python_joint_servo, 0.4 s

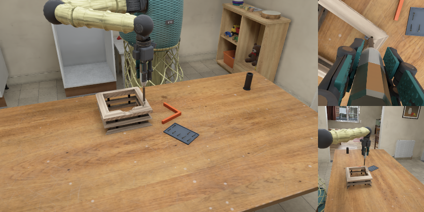R joints 100 67 82 108 -84 -91 -60, 686 -405 268, -3 1 -100, 98 18 -3, 31. Torso joints 673. Base. Camera 1705 -862 816, -74 39 -54, 46 89 1
arm.servo_j([1.748, 1.175, 1.429, 1.879, -1.474, -1.586, -1.050])
arm.gripper.move(0.031)
torso.move(0.673)
base.move(0.000, 0.000, 0.000)

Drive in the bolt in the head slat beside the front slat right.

arm.servo_j([1.748, 1.175, 1.427, 1.881, -1.476, -1.583, -1.047])
arm.gripper.move(0.021)
